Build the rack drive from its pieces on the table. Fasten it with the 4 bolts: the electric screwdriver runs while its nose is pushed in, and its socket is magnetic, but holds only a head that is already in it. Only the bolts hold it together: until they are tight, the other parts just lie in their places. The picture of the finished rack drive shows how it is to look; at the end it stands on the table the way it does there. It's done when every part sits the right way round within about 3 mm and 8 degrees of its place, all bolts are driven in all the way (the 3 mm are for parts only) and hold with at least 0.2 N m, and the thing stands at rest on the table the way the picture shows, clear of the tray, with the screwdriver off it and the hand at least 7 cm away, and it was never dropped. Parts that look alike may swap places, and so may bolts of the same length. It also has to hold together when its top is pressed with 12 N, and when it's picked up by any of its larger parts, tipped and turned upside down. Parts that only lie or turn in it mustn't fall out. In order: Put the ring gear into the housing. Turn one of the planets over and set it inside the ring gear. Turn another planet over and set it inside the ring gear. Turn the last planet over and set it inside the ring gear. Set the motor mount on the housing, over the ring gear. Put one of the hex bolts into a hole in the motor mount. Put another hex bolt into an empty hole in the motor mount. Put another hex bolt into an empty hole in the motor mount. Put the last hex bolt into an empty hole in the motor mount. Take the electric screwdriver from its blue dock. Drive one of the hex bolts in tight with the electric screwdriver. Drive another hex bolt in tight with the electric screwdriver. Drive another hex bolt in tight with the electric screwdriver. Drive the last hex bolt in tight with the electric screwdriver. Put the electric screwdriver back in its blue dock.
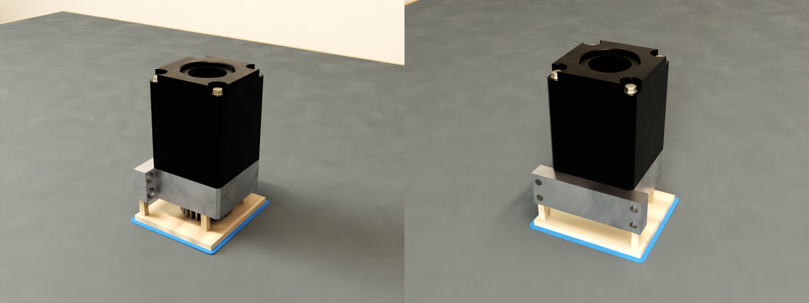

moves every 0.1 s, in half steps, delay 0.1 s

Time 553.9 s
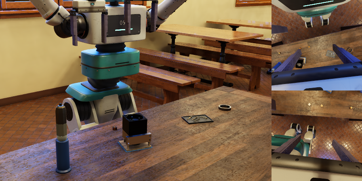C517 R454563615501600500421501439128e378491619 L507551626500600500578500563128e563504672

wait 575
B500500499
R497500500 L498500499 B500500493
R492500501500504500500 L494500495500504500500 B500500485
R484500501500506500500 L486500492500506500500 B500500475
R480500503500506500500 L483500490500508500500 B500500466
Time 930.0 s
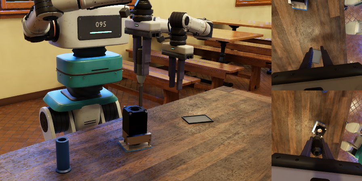C517 R502575539500600499437501578030e427519534 L542602591500600500437500578030e577550654

R447500520
R458504516
R474506511
R488508506
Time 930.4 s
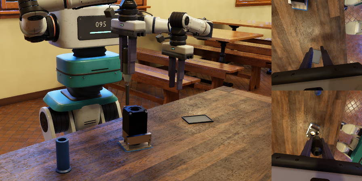C517 R492575544501600499437501578030e418519531 L542602591500600500437500578030e577550654

R498508503
R500506500
R500504500
R500506500
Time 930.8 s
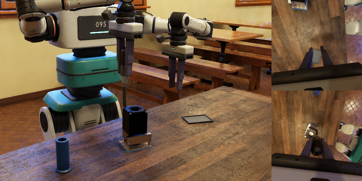C517 R491577544500600499437501578030e418520531 L542602591500600500437500578030e577550654

hold
hold
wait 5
R500508500
R500512500
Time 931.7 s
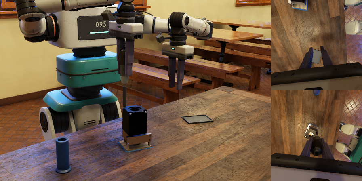C517 R491577544500600499437501578030e418520531 L542602591500600500437500578030e577550654

R500514500
R500514500
R500514500
hold
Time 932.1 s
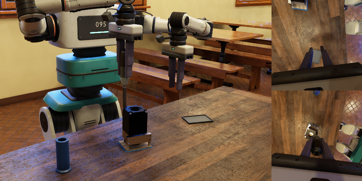C517 R491578544500600499437501578030e418520531 L542602591500600500437500578030e577550654

R500510500
hold
hold
hold
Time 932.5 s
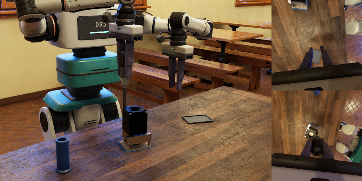C517 R491578544500600499437501578030e418520531 L542602591500600500437500578030e577550654

R500510500
hold
hold
R500510500
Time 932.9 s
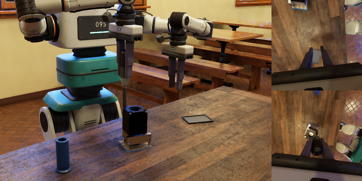C517 R491579544500600499437501578030e418520530 L542602591500600500437500578030e577550654

hold
R500510500
hold
R501510498
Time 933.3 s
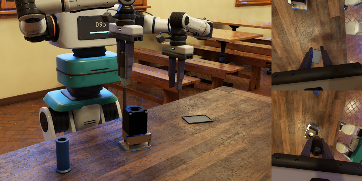C517 R491579544500600499437501578030e418521530 L542602591500600500437500578030e577550654

hold
R500510500
R500510500
R500510500
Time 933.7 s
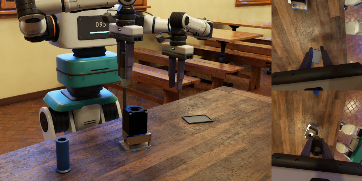C517 R491579544500600499437501578030e418521530 L542602591500600500437500578030e577550654

hold
hold
R500510500
hold
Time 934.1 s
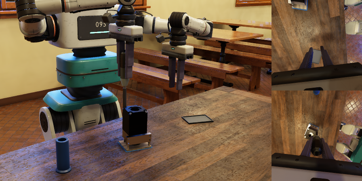C517 R491579544500600499437501578030e418521530 L542602591500600500437500578030e577550654

R500512500
hold
hold
hold
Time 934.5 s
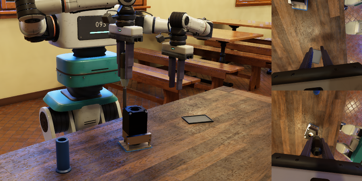C517 R491579544500600499437501578030e418521530 L542602591500600500437500578030e577550654

hold
hold
R501510498
hold
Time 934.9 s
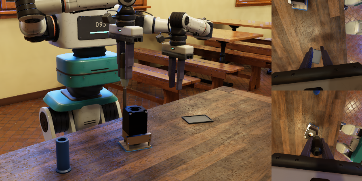C517 R491580544500600499437501578030e418521530 L542602591500600500437500578030e577550654

R500512500
hold
hold
hold
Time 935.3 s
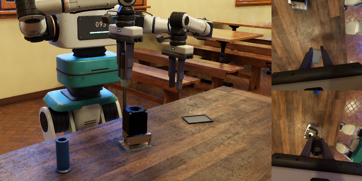C517 R491580544500600499437501578030e418521530 L542602591500600500437500578030e577550654

hold
hold
R500512500
hold
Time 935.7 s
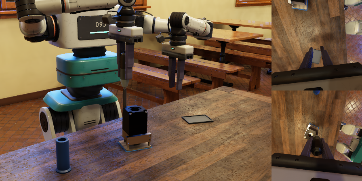C517 R491580544500600499437501578030e418521530 L542602591500600500437500578030e577550654

hold
hold
hold
hold
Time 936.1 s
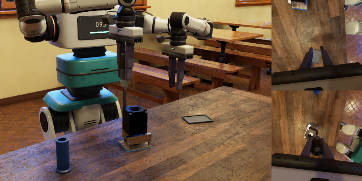C517 R491580544500600499436501577030e418521530 L542602591500600500437500578030e577550654

hold
hold
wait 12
R498508499
R500496500e499492502
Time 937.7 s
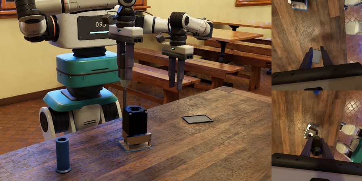C517 R491580544500600499437501578030e418521530 L542602591500600500437500578030e577550654

R498482499
R490468487500506500500
R474450471500512500500
R456462452500518500500
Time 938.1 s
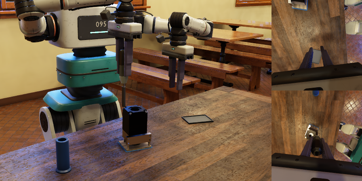C517 R489574541500600499440501580030e415518531 L542602591500600500437500578030e577550654

R442488434500526500500
R437504425499530502500
R435510423499528502500
R435510426500528500500e438510496
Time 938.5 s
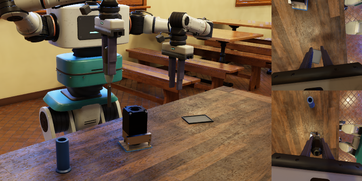C517 R475573526500600499458501591030e402520528 L542602591500600500437500578030e577550654

R437510425500530500500
R437510425500530500500
R435512426499528502500
R435512426499528502500
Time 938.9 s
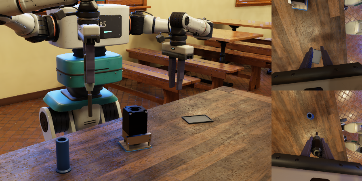C517 R461576510500600500479500598030e390523528 L542602591500600500437500578030e577550654

R435512426499528502500
R442520431500526500500
R450526440500524500500
R467536460499516502500e482512501
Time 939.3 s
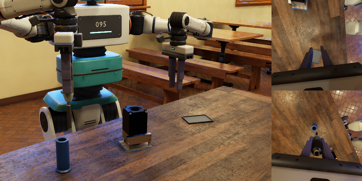C517 R448581495500600500499500600030e383527529 L542602591500600500437500578030e577550654

R485546484
R498554496
R501556498
R500556500
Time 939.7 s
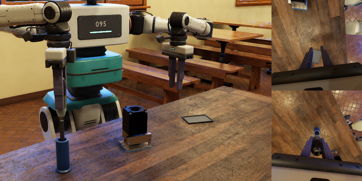C517 R446592493499600500501500600030e381531528 L542602591500600500437500578030e577550654

R499554502
R500552503
R502550501
R500540500
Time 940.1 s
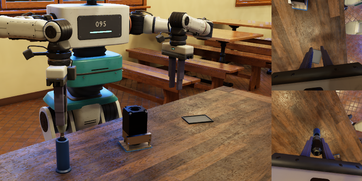C517 R446604493499600500501500600030e380536528 L542602591500600500437500578030e577550654

R499530502
R499520502
R498514499
R500506500
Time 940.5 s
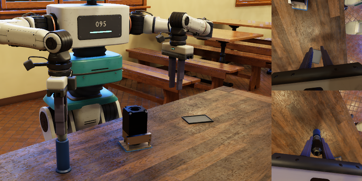C517 R446610493499600500501500600030e380538527 L542602591500600500437500578030e577550654

hold
R500498500
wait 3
R500500500498502499522
hold
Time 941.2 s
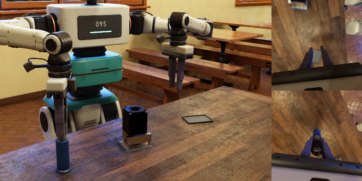C517 R446610493499600500502500600030e380538528 L542602591500600500437500578030e577550654

R500500500500500500500
hold
hold
hold
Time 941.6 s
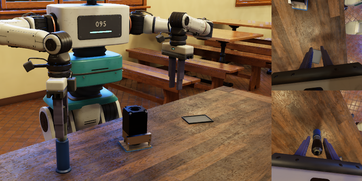C517 R446610493499600499502501600052e380538528 L542602591500600500437500578030e577550654

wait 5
R500498500
R500490500
R500478500e500484503
R500460500
R503440500
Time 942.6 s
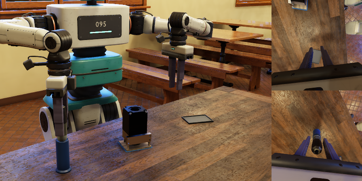C517 R446607493499600499502501600052e379536528 L542603591500600500437500578030e577551654

R502430501
R499428502
R500428500
R500434500
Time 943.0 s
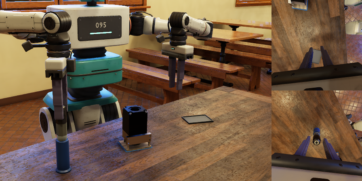C517 R446592493500600499502501600052e380531529 L542602591500600500437500578030e577551654

R500448500
R498464499
R498482499
R500494500
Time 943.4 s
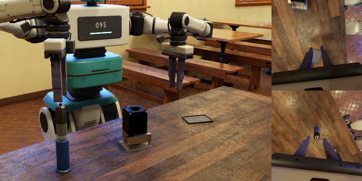C517 R446581493499600499502501600052e381528529 L542602591500600500437500578030e577551654

hold
hold
hold
hold
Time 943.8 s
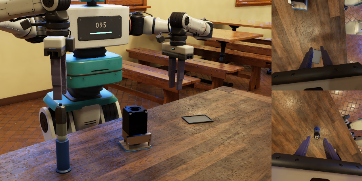C517 R446581493499600499502501600052e382528529 L542602591500600500437500578030e577551654

hold
hold
hold
hold
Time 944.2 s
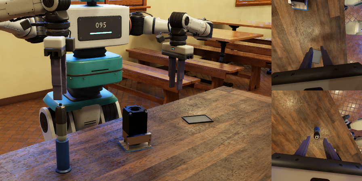C517 R446581493499600499502501600052e382528529 L542602591500600500437500578030e577551654

done
